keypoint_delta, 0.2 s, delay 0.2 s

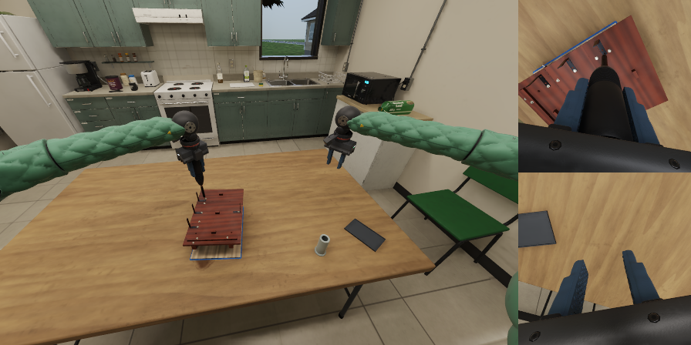R 337 453 673, 0 100 0, -70 0 72, 40. L -258 450 612, 0 100 1, 66 0 75, 36. Base. Camera 1495, 0 60 80, 100 0 0

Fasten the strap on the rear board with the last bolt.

R500500500 L501507501493499492506499507 B500500500
